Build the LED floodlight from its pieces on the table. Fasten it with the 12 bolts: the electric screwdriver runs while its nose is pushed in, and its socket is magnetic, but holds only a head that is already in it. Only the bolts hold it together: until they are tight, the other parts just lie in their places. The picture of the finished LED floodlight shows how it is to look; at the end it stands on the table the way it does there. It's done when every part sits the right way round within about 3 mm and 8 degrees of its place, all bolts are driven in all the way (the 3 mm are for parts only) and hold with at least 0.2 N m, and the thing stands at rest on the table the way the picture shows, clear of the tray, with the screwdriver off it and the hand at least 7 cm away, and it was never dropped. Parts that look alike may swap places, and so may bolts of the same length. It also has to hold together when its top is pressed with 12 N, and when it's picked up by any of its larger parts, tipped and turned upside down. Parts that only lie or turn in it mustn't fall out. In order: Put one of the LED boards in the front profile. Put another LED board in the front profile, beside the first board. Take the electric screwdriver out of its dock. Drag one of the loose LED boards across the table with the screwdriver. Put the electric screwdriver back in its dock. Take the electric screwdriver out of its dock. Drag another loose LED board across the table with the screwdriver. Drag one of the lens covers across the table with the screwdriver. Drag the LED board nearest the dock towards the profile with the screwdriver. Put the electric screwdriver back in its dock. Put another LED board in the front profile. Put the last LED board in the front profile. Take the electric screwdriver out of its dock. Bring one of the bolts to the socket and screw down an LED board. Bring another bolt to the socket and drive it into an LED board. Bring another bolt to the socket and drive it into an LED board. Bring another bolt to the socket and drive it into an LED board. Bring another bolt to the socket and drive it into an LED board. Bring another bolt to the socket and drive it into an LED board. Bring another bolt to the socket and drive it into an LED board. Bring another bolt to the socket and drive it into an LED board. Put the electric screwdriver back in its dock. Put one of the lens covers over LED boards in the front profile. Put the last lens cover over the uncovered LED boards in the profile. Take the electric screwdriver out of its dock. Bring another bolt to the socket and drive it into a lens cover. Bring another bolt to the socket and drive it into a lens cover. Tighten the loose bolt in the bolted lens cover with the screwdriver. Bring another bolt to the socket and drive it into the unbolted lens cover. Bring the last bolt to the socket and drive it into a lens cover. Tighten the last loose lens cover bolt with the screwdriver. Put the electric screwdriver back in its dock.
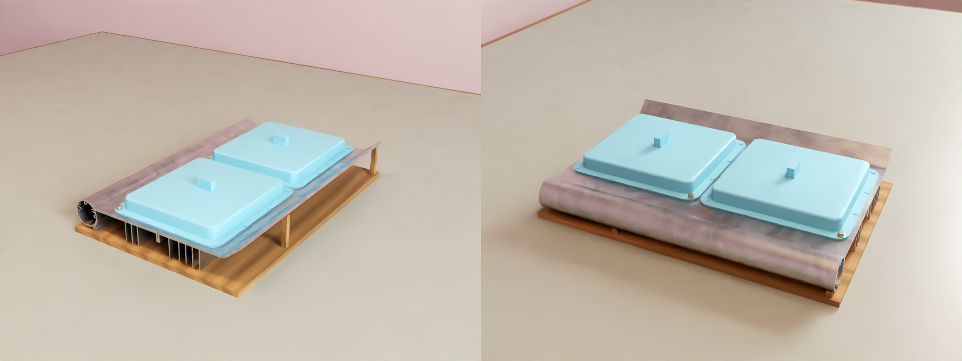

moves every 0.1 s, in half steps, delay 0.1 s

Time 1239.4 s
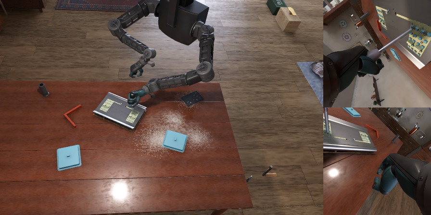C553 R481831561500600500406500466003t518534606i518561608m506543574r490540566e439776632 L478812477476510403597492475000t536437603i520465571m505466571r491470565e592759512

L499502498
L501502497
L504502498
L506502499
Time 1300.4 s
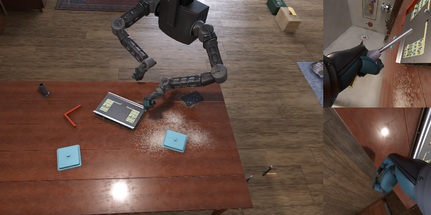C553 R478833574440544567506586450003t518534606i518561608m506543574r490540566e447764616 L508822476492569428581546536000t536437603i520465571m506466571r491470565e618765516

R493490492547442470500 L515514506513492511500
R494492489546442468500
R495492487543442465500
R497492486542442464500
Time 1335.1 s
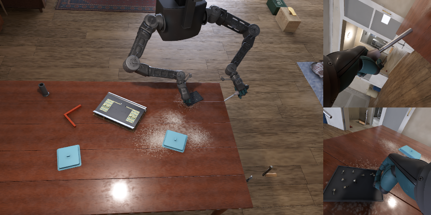C553 R581850525527596506523500403000t518539606i519551607m507544566r490542560e475777538 L678825521555573459499549587000t536437603i520465571m505466571r491470565e696767635

Ri500497499 Lm500487488
hold
hold
hold
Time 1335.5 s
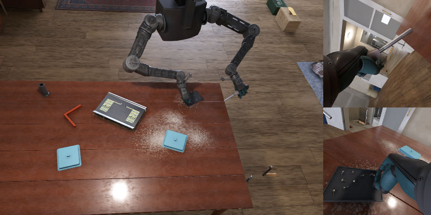C553 R581850525527596506523500403000t518539606i519551608m507544566r490542559e475777538 L678825521555573459499549587000t536437603i519465571m505466571r491470565e696767635

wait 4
Li501490486
hold
hold
R500504500
R500510500
R502514499
R502516499
R499514498 Lm500487487
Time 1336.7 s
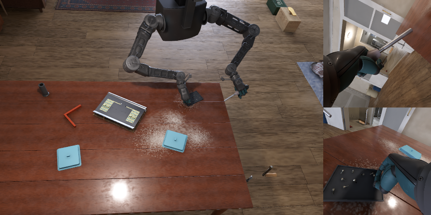C553 R581852525527596506523500403000t518539606i519551608m507544566r490542559e475778539 L678825521555573459499549587000t536437603i519465571m505466571r491470565e696767635

R500510500
R500506500t500501499i500499499e505498497
Rt500499500i500501500
Rt500497500i500502500
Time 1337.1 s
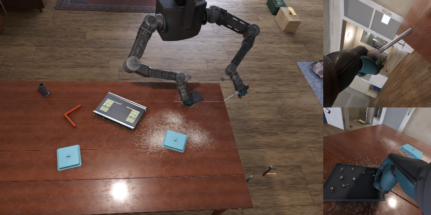C553 R581854525527596506523500403000t518538606i519551607m507544566r490542559e476778538 L678825521555573459499549587000t536437603i519465571m505467570r491470565e696767635

Rt500495501i499505501
Rt500497500i499508500m500500502r500499503
Rt500498500m500501504r500499505
Rr500499505
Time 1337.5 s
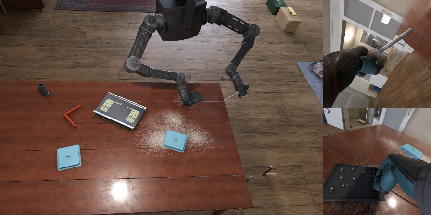C553 R581854525527596506523500403001t518534606i519556608m507544566r490541560e476778538 L678825521555573459499549587000t536437603i519465571m505467570r491470565e696767635

Rm499501503
Rr500500502
Rm500500502
R502496499m500500502 Lm500487488
R502490499
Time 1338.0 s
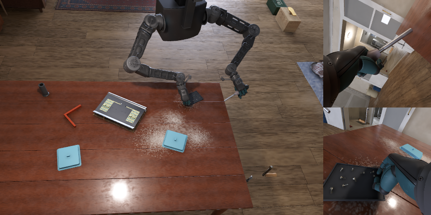C553 R581854525527596506523500403004t518534606i518560608m506545571r490541566e476778538 L678825521555573459499549587000t536437603i519465571m505467571r491470565e696767635

R500484500m500500501
R499478498m500499501
R499480498
Rm500499501
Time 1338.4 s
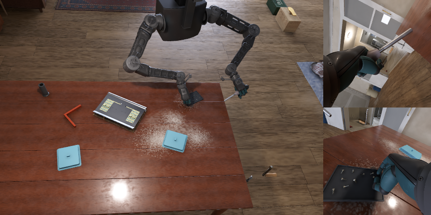C553 R581851525527596506523500403004t518534606i518560608m506544573r490541566e475777538 L678825521555573459499549587000t536437603i519465571m506467571r491470565e696767635

Rm500500501
Li502490487
hold
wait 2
R500496500
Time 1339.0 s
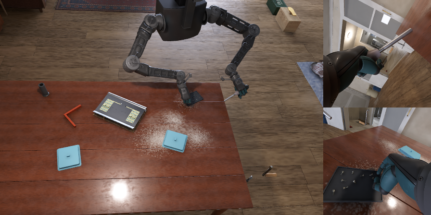C553 R581850525527596506523500403003t518534606i518560608m506544574r490541566e475777538 L678825521555573459499549587000t536437603i520465571m506466571r491470565e696767635

R500480500
R498462501499500503500 Li502491486
R487448509494502519500e512472484
R476442520490502535500
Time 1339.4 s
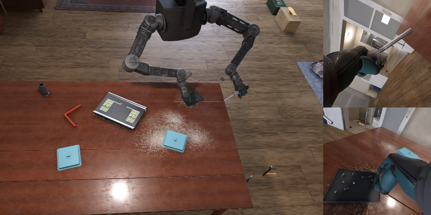C553 R579843526522597505522500402003t518534606i518560608m506544574r490541566e475773537 L677825521555573459499549587000t536437603i520465571m506467571r491470565e696767635

R473448521490500537500
R474462519494498531500
R483478511499498519500
hold
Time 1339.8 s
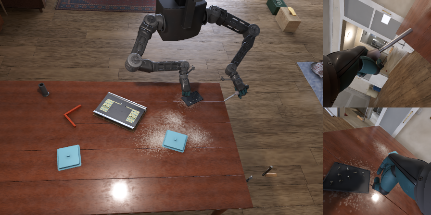C553 R573835530501600500523500403003t518534606i518560608m506544574r490541566e479769534 L678825521555573459499549587000t536437603i520465571m506467571r491470565e696767635

hold
Li501491486
Lr499487487
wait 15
Lr498488487
hold
hold
hold
hold
hold
hold
hold
Lr499488487
hold
hold
hold
hold
hold
hold
hold
hold
hold
Lm500487489
Lr499488486
hold
Lm500487488
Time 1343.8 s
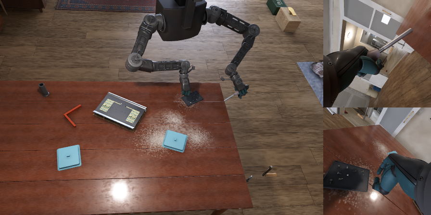C553 R574835529500600500523500403003t518534606i518560608m506544574r490541566e480769534 L678825521555573459499549587000t536437603i520465571m506466571r491470565e696767635

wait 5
R500496500
R503480501
R511476503501496497500
R535504510509484486500e500498500
R554538516514472476500
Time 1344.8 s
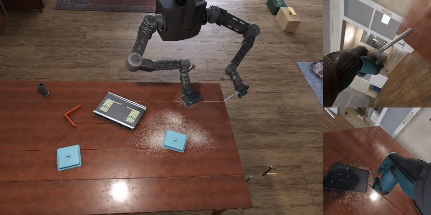C553 R576832530502600501526500403003t518534606i518560608m506544574r490541566e480768533 L678825521555573459499549587000t536437603i520465571m506466571r491470565e696767635

R559564516514464467500
R549576515510464467500
R528568510505476477500
R512550505502488487500e496520509
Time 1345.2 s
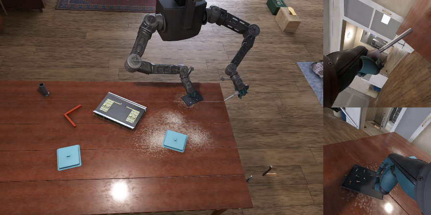C553 R587845534521597513548501412003t518534606i518560608m506544574r490541566e477775537 L678825521555573459499549587000t536437603i520465571m506466571r491470565e696767635

R503526501 Lm499487488
hold
hold
R500500500
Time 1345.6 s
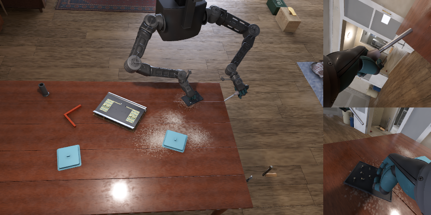C553 R588850534524596514551500414003t518534606i518560608m506544574r490541566e477776537 L678825521555573459499549587000t536437603i520465571m505466571r491470565e696767635

Lr500488487
Lm500487488
hold
Li502491486
hold
Lr499488486
hold
hold
hold
hold
hold
Lr498488486
Li501491486
hold
hold
hold
hold
hold
Lm500487487
hold
hold
hold
hold
hold
hold
hold
Lm500487488r499487487
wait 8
R510506506
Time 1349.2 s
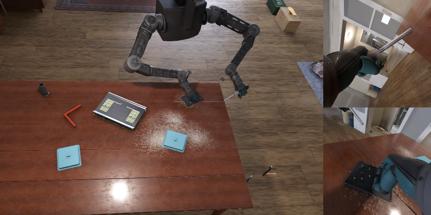C553 R588850534524596514551500414003t518534606i518560608m506544574r490541566e477776537 L678825521555573459499549587000t536437603i519465571m506467571r491470565e696767635

R522514511
R525518512
R518518508 Li502491486
R509518504
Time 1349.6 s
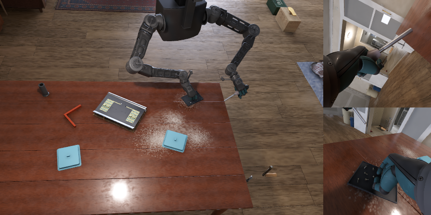C553 R592853536524596514551500414003t518534606i518560608m506544574r490541566e482779537 L678825521555573459499549587000t536437603i520465571m506467571r491470565e696767635

R503518501
R500514500
hold
Rt500500501i500500501
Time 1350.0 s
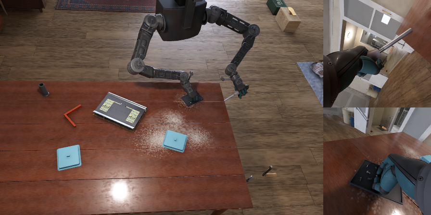C553 R593855537524596514551500414003t518534606i518560607m506544574r490541566e482781537 L678825521555573459499549587000t536437603i520465571m506467571r491470565e696767635

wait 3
Ri499499501
Rt499504501i500495501
hold
Ri501495500
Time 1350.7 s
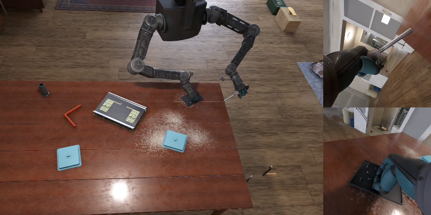C553 R593855536524596514551500414000t517537606i519556608m506544574r490541566e482781537 L678825520555573459499549587000t536437603i520465571m506467571r491470565e696767635

Rt500502500i501495500
Rt500497500i500499500
Rt500500499i500498498m500500499r500500499 Li501491486
Rm500500497r500500497
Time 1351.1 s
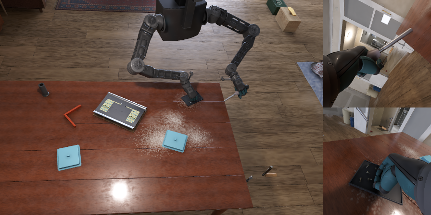C553 R593855536524596514551500414000t518537606i519554607m506544574r490541566e482781537 L678825521555573459499549587000t536437603i520465571m506467571r491470565e696767635

Rt500502499i500498499
R498502501m500500497r500500497
R498496501m500500497r500500497
R498488501m500500497
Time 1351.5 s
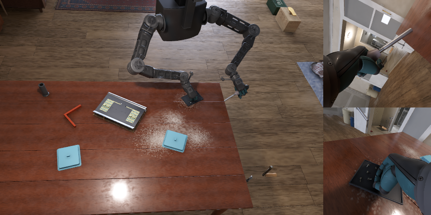C553 R593855537524596514551500414000t518537605i519553607m507544570r490541562e482781537 L678825521555573459499549587000t536437603i519465571m506467571r491470565e696767635

R499480498m500500497r500501498
R501478497t500502499r500501498
R502480499
R502486499m500500499e502488495
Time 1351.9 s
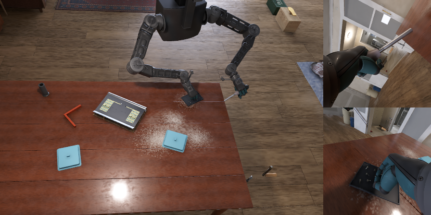C553 R593851536524596514551500414000t518537606i519553607m507544567r490542559e482779537 L678825521555573459499549587000t536437603i519465571m506467571r491470565e696767635

Lm500487489
hold
hold
Lm500487488
hold
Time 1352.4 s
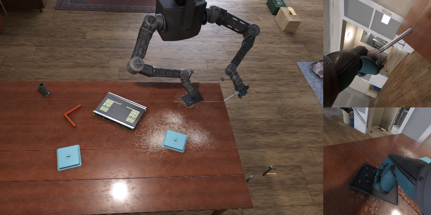C553 R593850536524596514551500414000t518537606i519553607m507544566r490542559e482778536 L678825521555573459499549587000t536437603i520465571m506466571r491469565e696767635

R500500500 Lr499488486
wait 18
R508494493t501503499
R518484483497500499500
R538480461496502500500 Li502491486
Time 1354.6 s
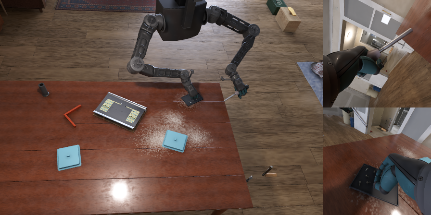C553 R594849535524596513551499414000t518537606i519553607m507544566r490542559e483778536 L678825521555573459499549587000t536437603i520465571m506466571r491470565e696767635

R557484437494504501500e555490484
R572492422496504500500
R575498416497506499500
R573504417500508500500e579498494
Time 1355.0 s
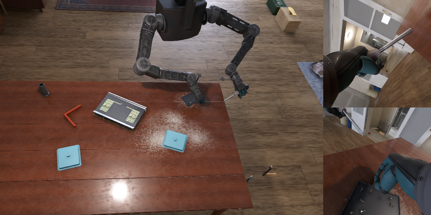C553 R608847519524597510548497412000t518537606i519553607m507544566r490542559e496777533 L678825521555573459499549587000t536437603i520465571m506466571r491470565e696767635

R573506420502510499500
R561520435504508498500
R542538457504506498500
R523542479502504499500
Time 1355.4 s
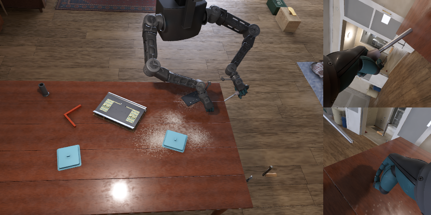C553 R621851506525596511543499410000t518537606i519553607m507544566r490542559e512778534 L678825521555573459499549587000t536437603i520465571m506466571r491470565e696767635

R510534493t500502499e520510507 Lm499487487
R501520497t500501500i500499500
Rt500499500i500501500
Rt500497500i500503500
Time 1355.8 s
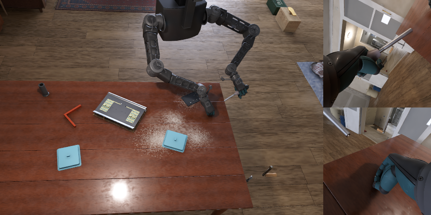C553 R622856504525596511542499409000t518537606i519553608m507544566r490542559e514779535 L678825521555573459499549587000t536437603i520465571m505467571r491470565e696767635

Rt500495501i499504500 Lm500487488
Rt500497500
Rt500498500i500502500
hold
Li501491486
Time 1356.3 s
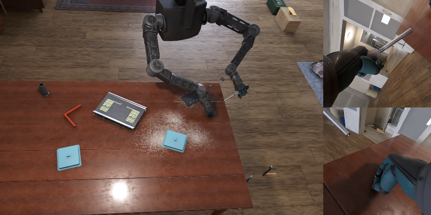C553 R622856505525596511542499409003t518533606i519558607m507544566r490542559e514780535 L678825521555573459499549587000t536437603i520465571m505467571r491470565e696767635

L492510498
L479524495501500502500
R497500499499500503500 L464546488
R494498497496500509500 L454562482501500502500
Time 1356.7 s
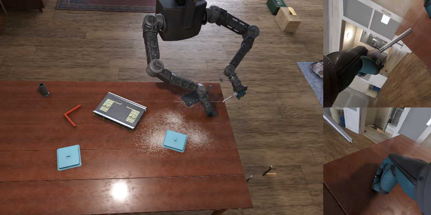C553 R622856505524596511542499409003t518533606i519558607m507544566r490542559e514779535 L674830519555573460499549587000t536437603i519465571m505467571r491470565e694770631

R488498495492500518500 L450570479
R485498492488500525500t500501500i500502500m500500502r500500501 L454564482e469536455
R485498494487500527500i499502500m500500505r500499504 L466550484
R489498497489500526500t499502501i500498501m500500508r500499507 L477532487
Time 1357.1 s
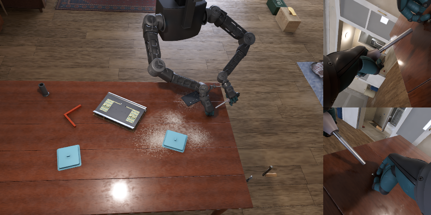C553 R618856503508600503542499409003t518534606i518560607m507544569r490541560e518777534 L664844515554574460499548587000t536437603i519465571m505467571r491470565e687778622

R496498500492500518500t499504501i500496501 L485520492
Rt500504500i501495500 L486516496
R499502498t500503500i501494500 L491512496
R499504498t500502500 L491510496
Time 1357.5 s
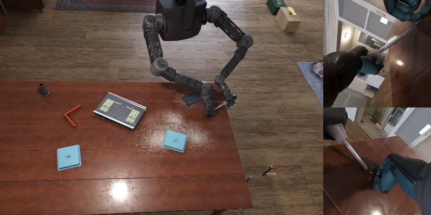C553 R617855503500600500542499409000t518538606i519554608m507544574r490541566e521776535 L661848514554574460499548587000t536437603i519465571m505467571r491470565e685781620

Rt500502500i500497500
R501506502t500503500 L500502500
Rt500504500
R499506503t500501499i500498499 Lm500487488
Rt501503498i501496498m500500497r500500498
